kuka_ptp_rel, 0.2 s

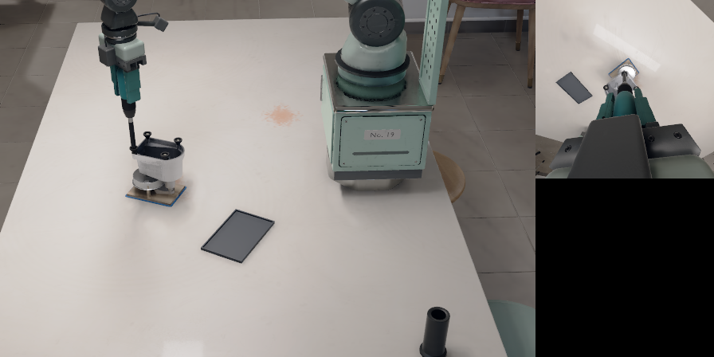R joints 6 40 28 88 -21 57 -12, 524 91 268, 0 0 -100, 65 -76 0, 35. Camera 282 1589 1091, -3 -82 -57, -100 4 -1

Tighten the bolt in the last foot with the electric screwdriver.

PTP_REL {A1 -0.11, A2 0.28, A3 -0.14, A4 0.11, A5 -0.12, A6 -0.37, A7 0.10}
GRIP(0.0)
